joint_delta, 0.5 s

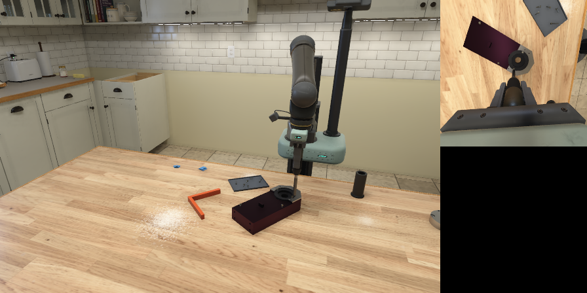R joints 4 33 12 81 -8 67 -81, 621 33 190, 0 0 -100, -100 0 0, 30. Torso joints 430. Base. Camera 1518 95 608, -87 -32 -38, -34 94 -2

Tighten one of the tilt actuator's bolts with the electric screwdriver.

R502501499504499496499470 B500500500
